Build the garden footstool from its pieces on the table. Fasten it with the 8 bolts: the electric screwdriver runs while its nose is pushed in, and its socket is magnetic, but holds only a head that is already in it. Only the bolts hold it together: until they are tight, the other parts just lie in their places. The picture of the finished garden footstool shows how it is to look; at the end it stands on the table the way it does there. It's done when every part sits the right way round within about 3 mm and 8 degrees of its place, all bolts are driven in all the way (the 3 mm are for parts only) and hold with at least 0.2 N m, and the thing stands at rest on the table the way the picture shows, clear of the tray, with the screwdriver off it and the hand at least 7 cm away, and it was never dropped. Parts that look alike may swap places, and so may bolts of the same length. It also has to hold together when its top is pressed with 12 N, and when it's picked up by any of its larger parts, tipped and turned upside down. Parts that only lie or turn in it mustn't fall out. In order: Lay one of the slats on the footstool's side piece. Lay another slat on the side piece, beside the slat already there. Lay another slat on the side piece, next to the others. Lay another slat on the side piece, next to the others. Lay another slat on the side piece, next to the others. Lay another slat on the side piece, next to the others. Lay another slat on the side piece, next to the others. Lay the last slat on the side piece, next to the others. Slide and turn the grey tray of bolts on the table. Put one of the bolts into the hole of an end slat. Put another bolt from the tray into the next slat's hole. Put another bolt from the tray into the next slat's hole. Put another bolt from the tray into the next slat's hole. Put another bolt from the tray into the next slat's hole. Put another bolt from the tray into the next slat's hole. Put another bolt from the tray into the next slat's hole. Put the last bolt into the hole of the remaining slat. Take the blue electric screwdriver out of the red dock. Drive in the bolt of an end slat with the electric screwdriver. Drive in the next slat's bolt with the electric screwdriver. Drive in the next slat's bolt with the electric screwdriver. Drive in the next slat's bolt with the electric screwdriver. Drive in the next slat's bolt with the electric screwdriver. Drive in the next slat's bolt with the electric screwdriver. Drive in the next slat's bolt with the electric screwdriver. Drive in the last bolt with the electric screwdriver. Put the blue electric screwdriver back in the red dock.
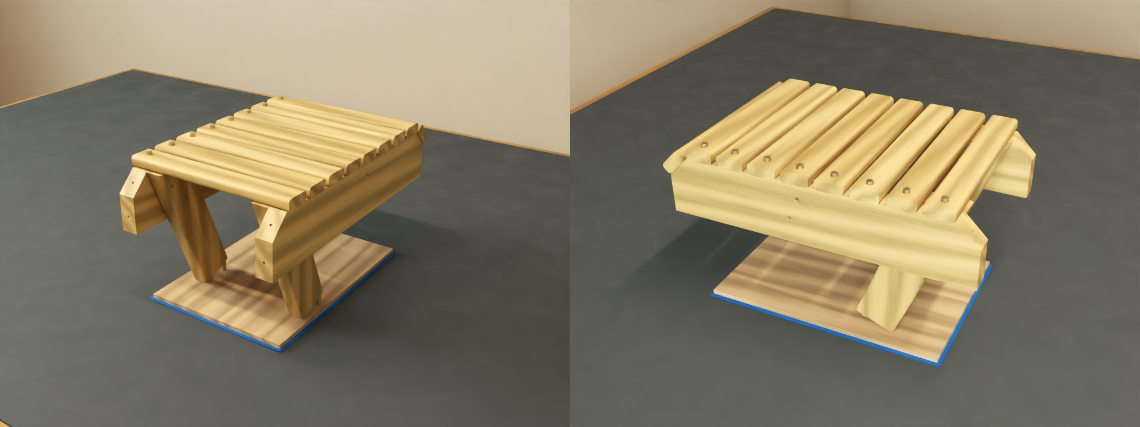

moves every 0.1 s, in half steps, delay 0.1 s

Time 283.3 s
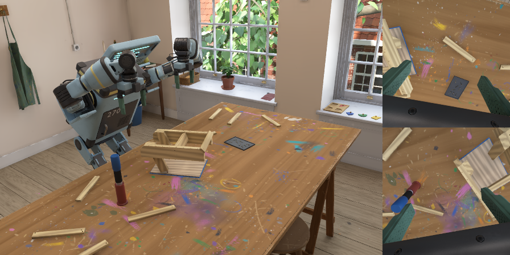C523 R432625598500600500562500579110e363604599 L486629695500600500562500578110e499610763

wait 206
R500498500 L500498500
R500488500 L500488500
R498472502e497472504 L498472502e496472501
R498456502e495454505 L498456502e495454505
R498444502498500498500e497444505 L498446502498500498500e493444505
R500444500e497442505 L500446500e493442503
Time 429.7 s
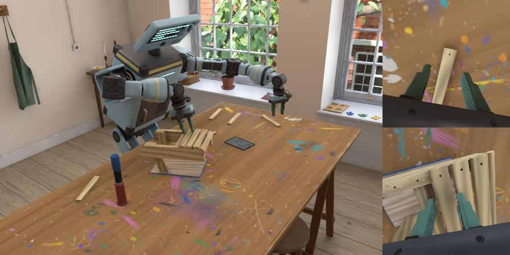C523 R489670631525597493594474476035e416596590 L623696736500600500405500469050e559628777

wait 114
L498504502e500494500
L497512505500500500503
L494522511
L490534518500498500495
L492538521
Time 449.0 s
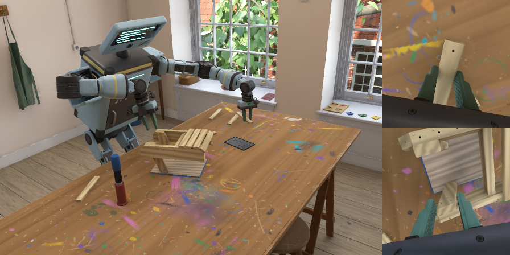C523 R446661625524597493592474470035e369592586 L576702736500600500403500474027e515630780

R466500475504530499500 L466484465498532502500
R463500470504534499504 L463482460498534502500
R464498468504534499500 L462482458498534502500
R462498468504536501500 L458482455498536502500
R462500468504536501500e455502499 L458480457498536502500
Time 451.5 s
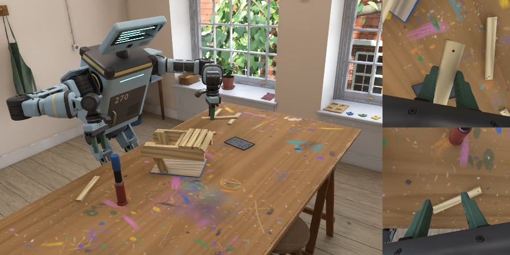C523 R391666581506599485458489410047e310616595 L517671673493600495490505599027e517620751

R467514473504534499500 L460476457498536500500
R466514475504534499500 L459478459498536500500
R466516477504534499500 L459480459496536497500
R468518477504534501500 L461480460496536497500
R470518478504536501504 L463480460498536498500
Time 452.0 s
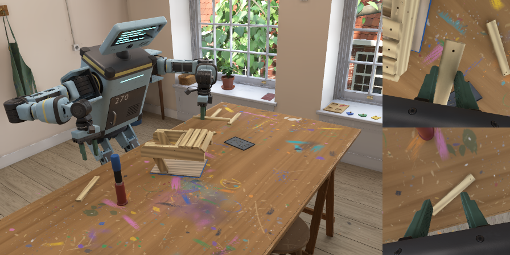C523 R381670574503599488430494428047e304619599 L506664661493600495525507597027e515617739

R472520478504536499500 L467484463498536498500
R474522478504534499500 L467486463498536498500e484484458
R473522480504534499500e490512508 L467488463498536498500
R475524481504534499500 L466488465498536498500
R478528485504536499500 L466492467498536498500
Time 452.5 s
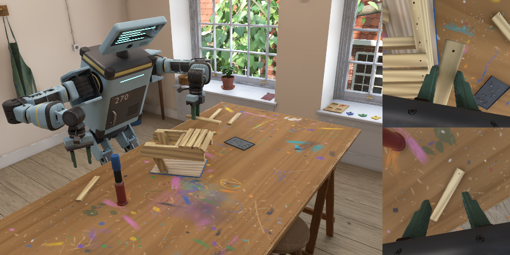C523 R374676568500600492410497456051e302621602 L496661651494600496557507582027e511616727

R482524488502536498503 L470486467498536498500e479484463
R482528490504534499500e497506505 L473494470500536498500
R486530491504534499500 L475494473498536498500
R489534492504536499496 L475498474498536498500
R493532493504534499500 L477494475498536498500
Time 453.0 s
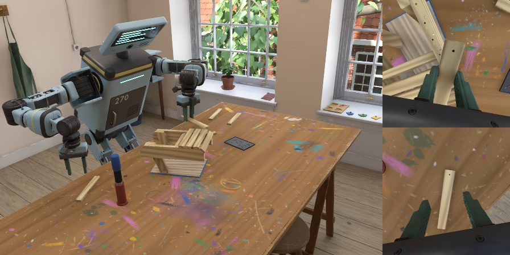C523 R369684565500600497401499488052e301622603 L488658642495600497582506557027e505613718

R493536494504532501500 L478500477498536498500
R495536497502528498500 L482502480499536496500e482492478
R496534497502524498500 L483502482501536496500
R500528498502516500500 L485504483500536498500
R500522500502508500500 L487512485500536498500
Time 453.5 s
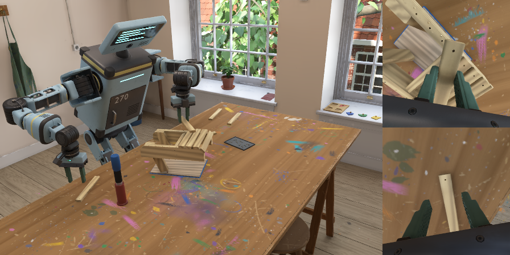C523 R368694564499600500401499517050e303620601 L482659636497600499598503521027e500613712

R500510500500504498500 L488508487498536498500
R498506502 L490510490499536496500
R500502502 L493516493501534496500
L497522495500532498500
L499526496500526498500
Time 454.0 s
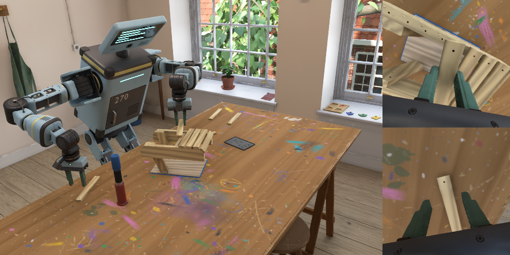C523 R367696564500600500402500518050e303620601 L480662633499600500600501491027e498615709

L500528500500516498500
L500526500500510500500
L500520500
L500514500
hold
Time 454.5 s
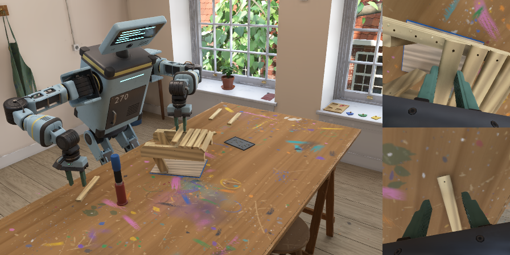C523 R368696564500600500402500518050e303620601 L480669633500600500598500479027e498618708

hold
hold
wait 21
L500502498
L500504498500502498500e498494498
L498506500
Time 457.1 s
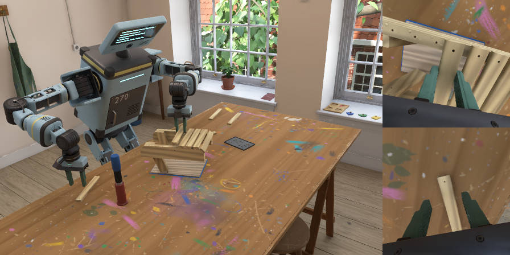C523 R368696564500600500402500518050e303620601 L480669633500600500598500479027e497618708

L496508499
L498510500
L500508500
L498506500
L498504500500500500514
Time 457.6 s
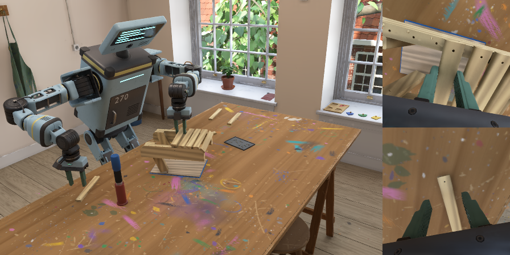C523 R368696564500600500402500518050e303620601 L479672633501600500598499478027e497619708

L498502500500500500504
hold
L504500499499500496500
L502500500498502489500
L500496500496502481500
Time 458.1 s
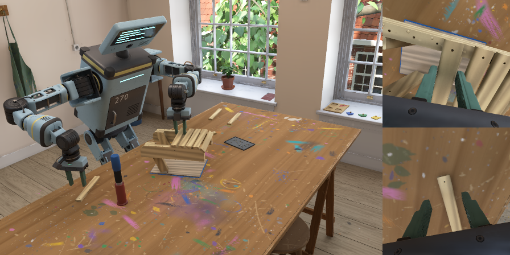C523 R368696564500600500402500518050e303620601 L479672633503600500598497478031e497618708

L498494502493504472500
L500494502493504472500
L502494500494504478503
L505496497496502487500
L507500497
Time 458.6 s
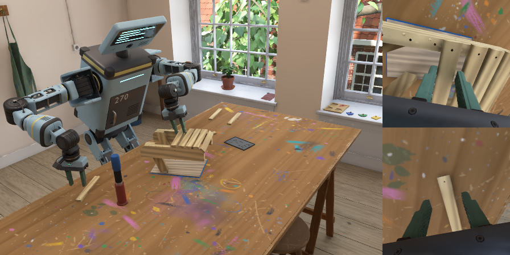C523 R368696564500600500402500518050e303620601 L479670633524597494594475476034e497615707

L509500498
L509498498
L507500497
L504500499500500500504
L502500498
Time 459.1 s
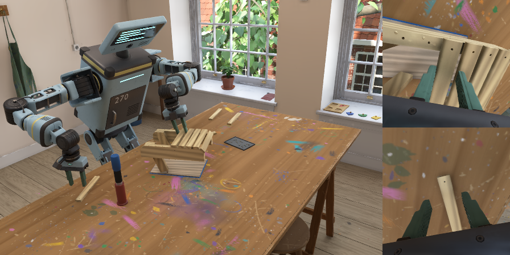C523 R368696564500600500402500518050e303620601 L481670632525597494594474476034e497615707

L504500499
L502500498500500500497
L502500500
hold
hold
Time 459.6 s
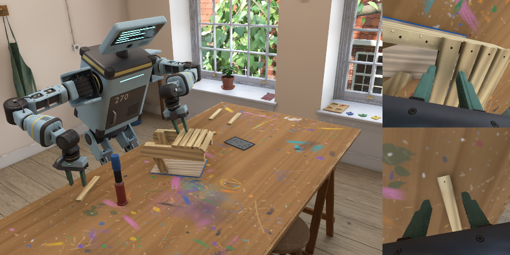C523 R368696564500600500402500518050e303620601 L482670632525597494594474476035e497615707

L498500500
L496500501
L494498501
L496494501
L496492501
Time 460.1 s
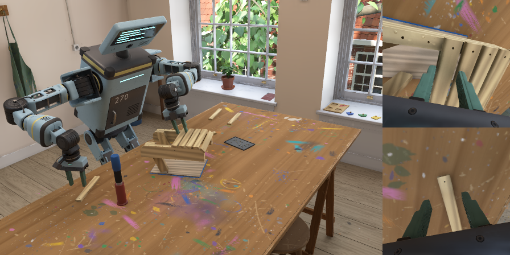C523 R368696564500600500402500518050e303620601 L481669632525597494594474476035e497614707

hold
L500500500
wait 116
R500502502
R501508506
R502518511500500500503
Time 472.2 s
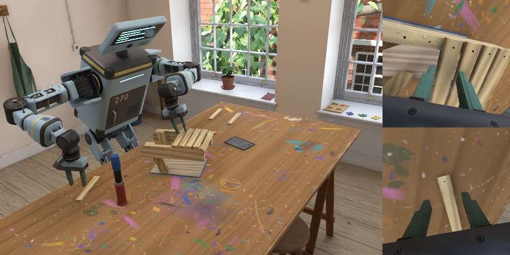C523 R368697565500600501402500518050e303620601 L481669632525597494594474476035e497614707

R503528517
R504538521500498502495
R506544522
R507542518500498500492
R502538513
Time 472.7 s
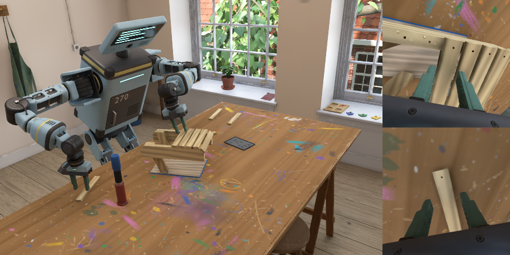C523 R369708570499600500401499517044e305620599 L481669632525597494594474476035e497614707

R501534506
R500528502
R500520500
R500510500
R500504500500500500503
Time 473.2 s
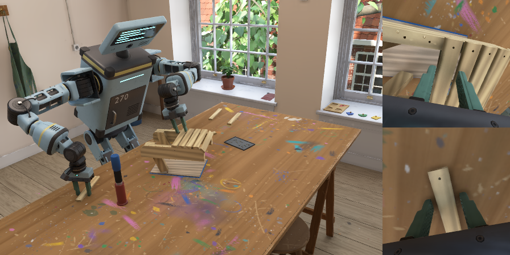C523 R369713571499600500401499517045e308619597 L481669632525597494594474476035e497614707

hold
R502502500500500500460
R500502500500500500460
R500502500500500500460
hold
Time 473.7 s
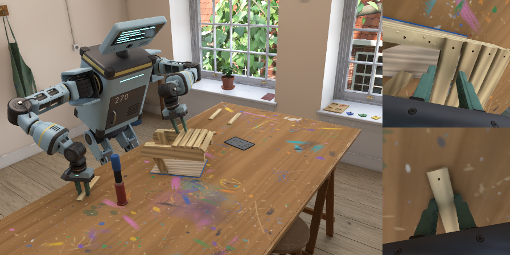C523 R369714571500600500401500517027e308619597 L481669632525597494594474476035e497614707

hold
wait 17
R498498500 L500496500
R498492500 L500490500500500500504e500486500
R502480500500498500500 L500480502500504500500
R502470500500494500500 L499468506502506500500
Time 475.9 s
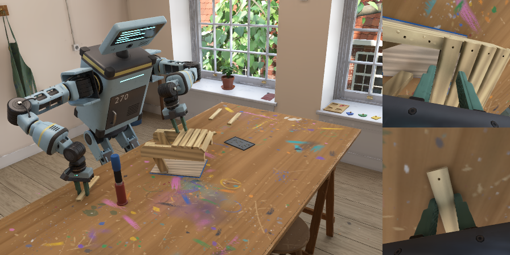C523 R369712571499600500401499517027e307620598 L481668632525597494593474475039e497612707

R504464501500488500500 L503460517504512503500
R506458501500482500500 L506458532503518505500
R507456506500474500500 L512464551505524507500
R511456508500468500500 L519476567507528507503
R516456509500464500500 L525490580507528507500
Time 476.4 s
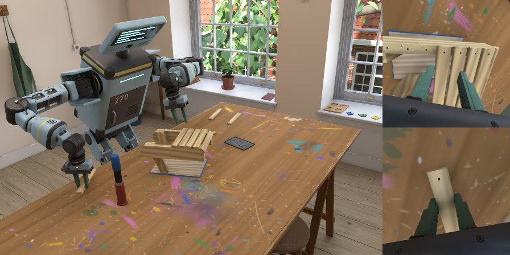C523 R370700572499600500400499496027e303620600 L483657643519598493588479457042e504608718

R522456513500464500500 L524506593507526507500e548504587
R527456518500464500500 L525518597505524507500
R531456518502464500500 L526526595505522505503
R533456521502464500500 L524536593505520505500
R536458522500464500500 L525540587505520505500
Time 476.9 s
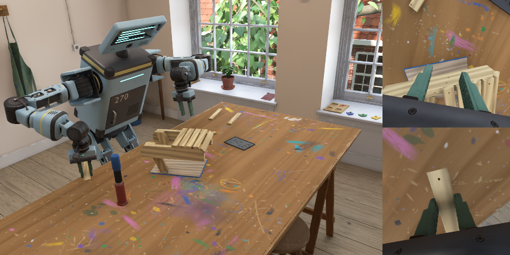C523 R377689576499600500406500465027e306618598 L489661667513599493578486439045e516612743

R542460525500462500500 L525546587507520507500e517522589
R545460529500464500500 L524548584507520507504
R547460532500464500500 L522556584505522505500
R549460532500464500500 L521560576505524505500
R552462535502464500500 L519568569505524505500
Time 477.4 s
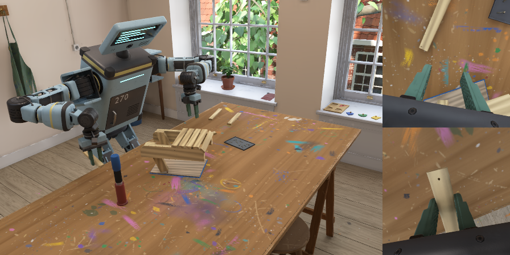C523 R389678584500600499424499434027e314615593 L496675690506600496564493423049e518619767

R556464536502464500500 L515572558505524507500
R558466536500464500500 L510568543505520507500e492520537
R560466537500462500500 L507558528503516505504
R560464537500462500500 L503544515504512503500
R560466539500464500500 L502528509502506500497
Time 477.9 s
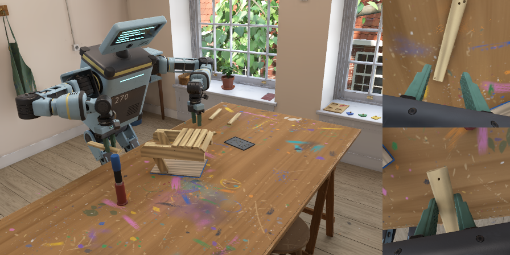C523 R405668594499600500453499412027e330609586 L499693703500600500548499412053e516625777

R562466539500464498500 L502512502
R562468539502464500500 L500504500500500500500
R562472537502464500500e573472492
R566474538500464500500 L500500500
R565476540500464498500
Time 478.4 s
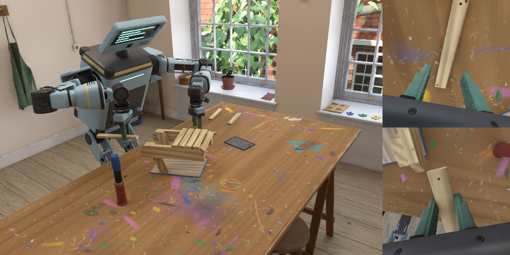C523 R422659604500600500486500401027e351602583 L499695703500600500546500411050e516625777

R563482541500464500500
R562480539500464500500e572480506
R560482537500464498500
R558484534500462498500
R554490533500464500500
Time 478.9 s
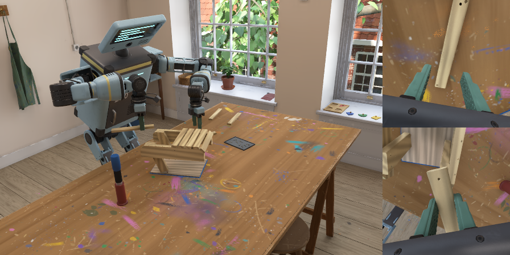C523 R440653615500600500521500402027e371597585 L499695703500600500546500411050e516625777

R554490533500464500500
R554494533500464500500e559490520
R551496533500464498500 Le504506501
R549496532500464498500e551494520
R543508531500464502500 Le506516501
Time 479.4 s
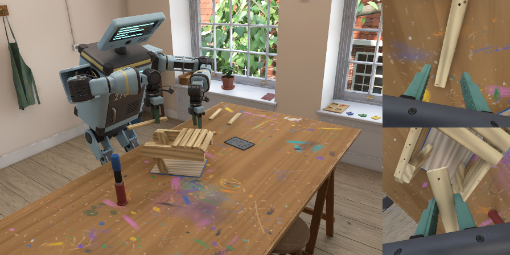C523 R455653625499600501557501418027e387597589 L499697704500600501546501411050e516626777

R545492528498464498500e545492521
R536518526500464500500
R536508524500464498500
R531522520502464500500
R527524518500462500500
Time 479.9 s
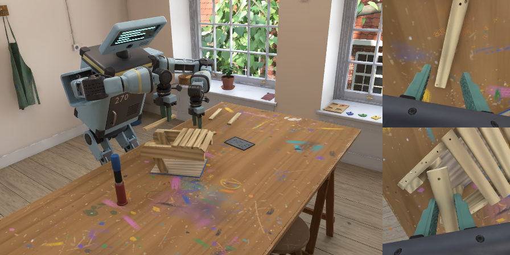C523 R465654632500600500580500440027e398599595 L499695703500600500546500411050e516626777

R522526515500464500500
R518526510500464500500
R513530507500466500500
R507536507500472500500
R505536505500478500500
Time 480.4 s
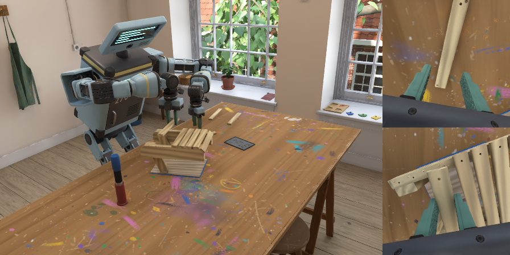C523 R470662635500600501595500470027e404604597 L499695703500600500546500411050e516626777

R504534501498484500500
R502528500
R500520500500498498500e500504500
R500512500
hold
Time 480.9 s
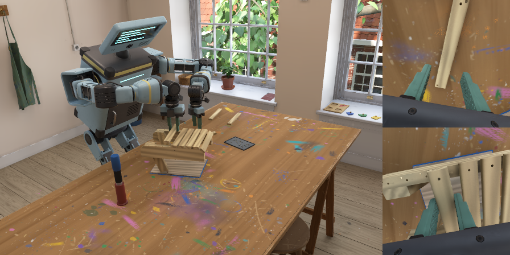C523 R471669635501600500598499480027e404607597 L499695703500600500546500411050e516626777

hold
hold
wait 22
R500502500
R500506500500500502500
R500510500
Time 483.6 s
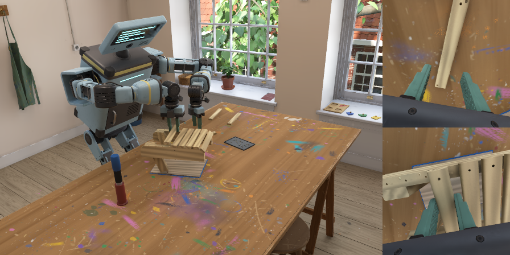C523 R471670635500600500598500479027e404607597 L499695703500600500546500411050e516626777

R500512500498500500500
R500510498
R500508500
R500506500
R500506500500500500515
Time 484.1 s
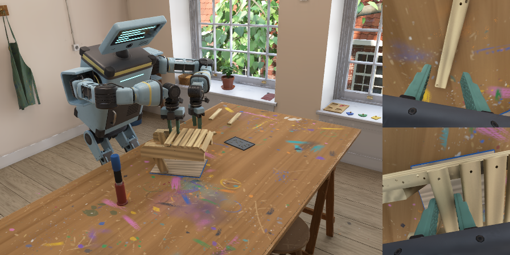C523 R471673635500600499598500479027e405608597 L499695703500600500546500411050e516626777

R500502500500500500504
hold
R500500498
hold
R500500500499502496500
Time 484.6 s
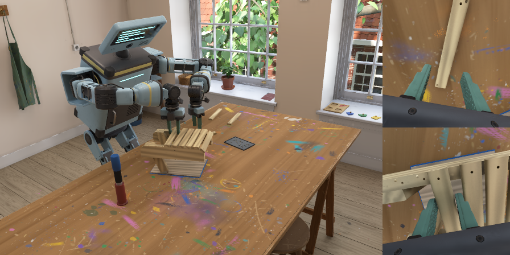C523 R471673635500600499598500479031e405609597 L499695703500600500546500411050e516626777

R500498500496502489500
R500494500496502479500
R500492500495504473504
R500492500495504474500
R502494500496504479500
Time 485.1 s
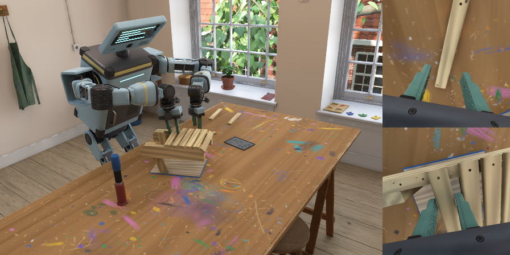C523 R471671635519598495595480477035e399608593 L499695703500600500546500411050e516626777

R506496501498502487500
R509498498499500496500
R509500498
R509500498
R506500499
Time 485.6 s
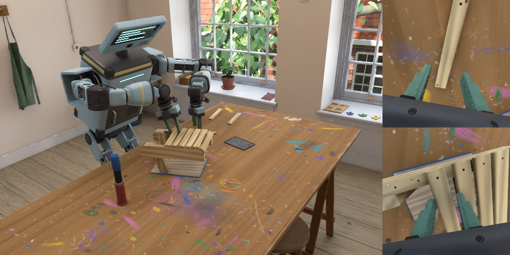C523 R473671635525597494594475477035e398608593 L499695703500600500546500411050e516626777

hold
R502500498
R504500499
hold
hold
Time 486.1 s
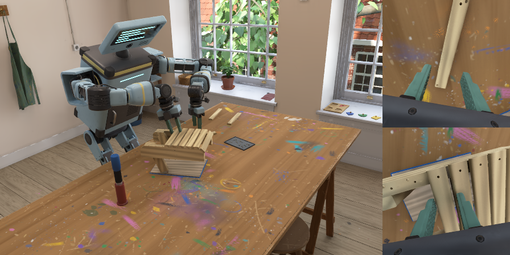C523 R474671635525597494594475476035e398608593 L499695703500600500546500411050e516626777

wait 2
R500500500
R496500501
R494498501
R496494501
R498494500
hold
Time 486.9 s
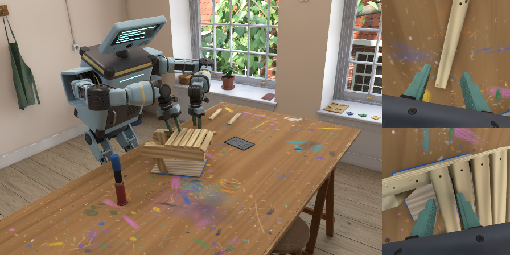C523 R473670635525597494594475476035e398607593 L499695703500600500546500411050e516626777

hold
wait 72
L502504500
L504512503500500500503
L505522503
L507530504500500500496
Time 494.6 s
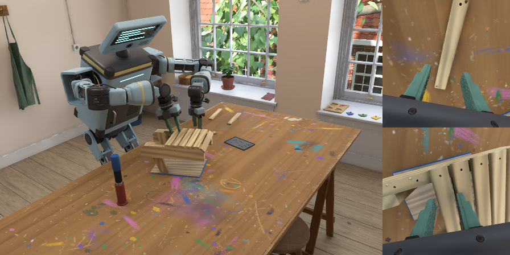C523 R473670635525597494594475476035e398607593 L500698704500600500546500411050e516627778

L509538504
L509546504500500500494
L506542501500500500505
L504536501
L502528500
